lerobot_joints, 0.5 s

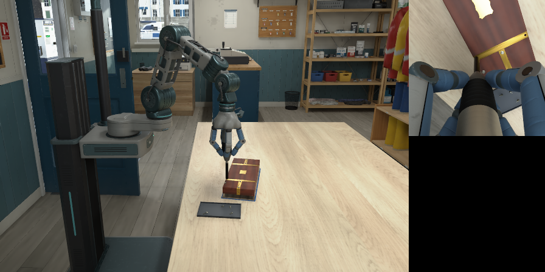R joints 8 27 15 114 5 50 45, 501 -240 920, -2 -5 -100, 12 -99 5, 23, tips 0 -26 155, 28 0 156, 0 16 156, -15 0 156. Torso joints 578. Base. Camera 430 -1495 1374, -1 95 -30, 100 1 -1
{"j1.pos": 7.8, "j2.pos": 27.1, "j3.pos": 15.0, "j4.pos": 114.1, "j5.pos": 4.9, "j6.pos": 49.8, "j7.pos": 44.7, "grip.pos": 15, "thumb_x.pos": 0.0, "thumb_y.pos": -26.2, "thumb_z.pos": 155.0, "index_x.pos": 27.7, "index_y.pos": 0.0, "index_z.pos": 155.7, "middle_x.pos": 0.0, "middle_y.pos": 16.1, "middle_z.pos": 156.0, "ring_x.pos": -14.9, "ring_y.pos": 0.0, "ring_z.pos": 156.0, "t1.pos": 578.3, "forward.pos": 0.0, "left.pos": 0.0, "turn_left.pos": 0.0}

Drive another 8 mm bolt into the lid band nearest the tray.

{"j1.pos": 7.9, "j2.pos": 26.9, "j3.pos": 15.9, "j4.pos": 113.6, "j5.pos": 5.0, "j6.pos": 49.7, "j7.pos": 44.8, "grip.pos": 5, "thumb_x.pos": -1.0, "thumb_y.pos": -0.2, "thumb_z.pos": 141.0, "index_x.pos": -11.3, "index_y.pos": -10.0, "index_z.pos": 129.7, "middle_x.pos": -5.0, "middle_y.pos": -14.9, "middle_z.pos": 134.0, "ring_x.pos": 21.6, "ring_y.pos": -10.0, "ring_z.pos": 128.0, "t1.pos": 578.1, "forward.pos": 0.0, "left.pos": 0.0, "turn_left.pos": 0.0}
